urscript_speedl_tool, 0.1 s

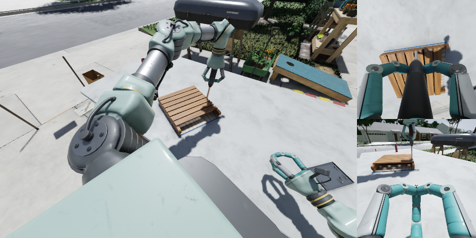R 393 477 201, -34 14 93, 84 50 24, 0, tips 0 -8 133, 6 4 133, -6 3 132. L 196 396 624, 2 100 2, 76 0 -65, 28, tips 0 21 132, 19 -13 132, -19 -11 131. Base. Head 50 50. Camera 1348, 0 77 64, 100 0 0

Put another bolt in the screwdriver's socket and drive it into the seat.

speedl(in_tool([0.027, -0.019, -0.008, 0.00, 0.00, 0.00]), a=5) # right
rq_move(255) # right
set_thumb([0.000, 0.000, 0.000]) # right
set_index([0.000, 0.000, 0.000]) # right
set_middle([0.000, 0.000, 0.000]) # right
speedl(in_tool([0.003, 0.004, -0.024, 0.00, 0.00, 0.00]), a=5) # left
rq_move(231) # left
set_thumb([0.000, 0.017, 0.024]) # left
set_index([0.023, -0.018, 0.030]) # left
set_middle([-0.018, -0.012, 0.024]) # left
set_base([0.000, 0.000, 0.00])
set_head([0.00, 0.00])
